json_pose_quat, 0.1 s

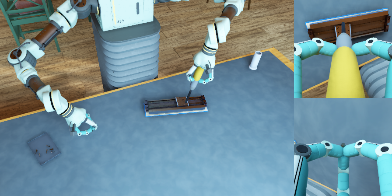R 499 -316 53, 15 50 -85, -66 -60 -46, 0, tips 0 -7 133, 7 4 133, -6 5 133. L 521 172 209, -1 -22 -97, 14 -96 22, 24, tips 0 23 132, 17 -8 132, -16 -9 132. Base. Camera 1218 -331 986, -63 24 -73, 36 93 0
{"right": {"position": [0.499, -0.316, 0.053], "rotation": [0.271, -0.893, 0.359, 0.027], "gripper": 0.000, "thumb": [0.000, -0.007, 0.133], "index": [0.007, 0.004, 0.133], "middle": [-0.006, 0.005, 0.133]}, "left": {"position": [0.521, 0.172, 0.209], "rotation": [0.113, 0.991, 0.071, -0.011], "gripper": 0.024, "thumb": [0.000, 0.023, 0.132], "index": [0.017, -0.008, 0.132], "middle": [-0.016, -0.009, 0.132]}, "base": [0.000, 0.000, 0.000]}

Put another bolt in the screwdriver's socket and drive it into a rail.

{"right": {"position": [0.505, -0.276, 0.053], "rotation": [0.316, -0.935, 0.156, -0.036], "thumb": [0.000, -0.002, 0.129], "index": [0.001, 0.001, 0.128], "middle": [0.000, 0.000, 0.129]}, "left": {"position": [0.534, 0.113, 0.204], "rotation": [0.217, 0.976, 0.009, -0.026], "gripper": 0.009, "thumb": [0.001, 0.008, 0.121], "index": [-0.002, 0.006, 0.114], "middle": [0.000, -0.002, 0.120]}}
